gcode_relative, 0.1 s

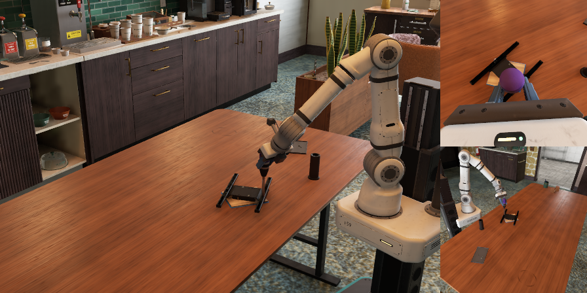R 314 -325 160, -6 -61 -79, -100 10 0, 37. Base. Camera 1498 866 930, -59 -71 -39, -77 64 0

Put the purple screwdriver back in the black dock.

G91 G1 X0.2 Y0.2 Z0.8 A0.0 B0.0 C0.0 S26.8
